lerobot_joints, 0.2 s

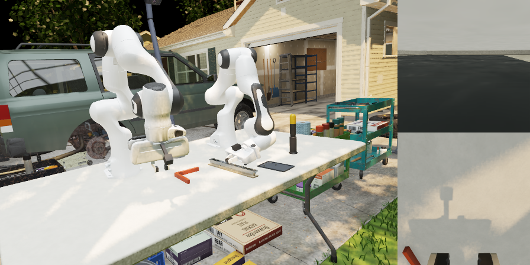R joints -5 13 -3 128 2 47 5, 570 -432 160, -13 4 -99, -26 -97 -1, 24. L joints 25 35 -2 133 94 73 13, 414 34 44, -25 -92 -29, 97 -26 0, 11. Camera 1389 -882 447, -78 60 -19, 62 78 -8
{"right_j1.pos": -4.9, "right_j2.pos": 12.9, "right_j3.pos": -3.2, "right_j4.pos": 128.2, "right_j5.pos": 2.4, "right_j6.pos": 47.0, "right_j7.pos": 4.9, "right_grip.pos": 30, "left_j1.pos": 24.6, "left_j2.pos": 35.1, "left_j3.pos": -2.4, "left_j4.pos": 132.9, "left_j5.pos": 94.1, "left_j6.pos": 73.2, "left_j7.pos": 12.6, "left_grip.pos": 14}

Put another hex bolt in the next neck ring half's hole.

{"right_j1.pos": -4.9, "right_j2.pos": 12.9, "right_j3.pos": -3.2, "right_j4.pos": 128.2, "right_j5.pos": 2.4, "right_j6.pos": 47.0, "right_j7.pos": 4.9, "right_grip.pos": 30, "left_j1.pos": 24.8, "left_j2.pos": 31.9, "left_j3.pos": -2.6, "left_j4.pos": 134.7, "left_j5.pos": 93.3, "left_j6.pos": 72.6, "left_j7.pos": 13.2, "left_grip.pos": 14}
